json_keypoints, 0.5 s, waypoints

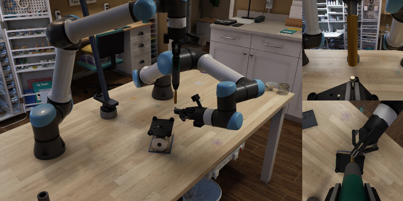R 489 25 445, 0 0 -100, 63 -78 0, 35. L 513 26 203, -98 -6 -17, -6 100 -1, 3. Camera 1244 -912 855, -62 64 -45, 72 69 -2
{"right": {"points": [488.7, 24.6, 565.2, 471.9, 45.8, 445.1, 506.5, 3.4, 445.3]}, "left": {"points": [631.3, 33.3, 224.1, 512.7, 37.6, 203.3, 514.0, 14.7, 203.4]}}

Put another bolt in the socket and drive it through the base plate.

{"right": {"points": [488.7, 24.6, 548.0, 475.0, 42.1, 427.9, 503.5, 7.2, 428.1]}, "left": {"points": [631.3, 33.2, 225.1, 512.7, 36.1, 204.3, 513.9, 16.1, 204.4]}}
